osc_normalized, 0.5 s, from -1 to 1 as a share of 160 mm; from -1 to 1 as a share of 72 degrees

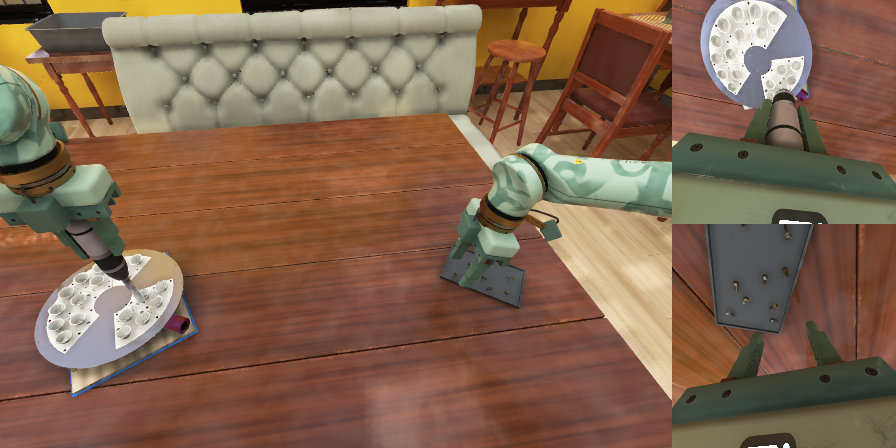R 510 -296 810, -1 18 -98, -99 15 4, 56. L 516 274 953, 0 0 -100, 0 -100 0, 32. Base. Head -8 46. Camera 177 -11 1302, 69 -10 -72, -14 -99 0

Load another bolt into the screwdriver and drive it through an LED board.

[0.018, -0.275, -0.116, -0.092, 0.007, -0.331, -0.01, -0.002, 0.000, 0.002, 0.000, 0.000, 0.000, 0.59, 0.000, 0.000, 0.000, 0.000, 0.000]
